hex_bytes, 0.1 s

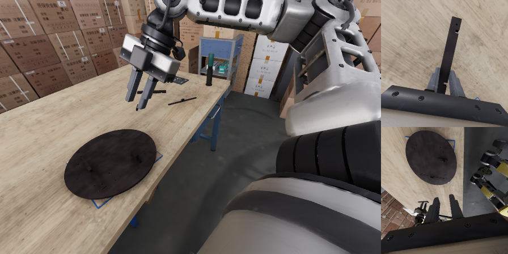R -127 178 311, -45 87 -22, 85 34 -41, 24. L -570 365 143, -19 98 10, -1 -10 99, 23. Base. Head -46 40. Camera 460, 0 64 77, 100 0 0

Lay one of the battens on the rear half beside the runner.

7A179B8978157C5724C8177580B78F78F7A7894E02800800800800800
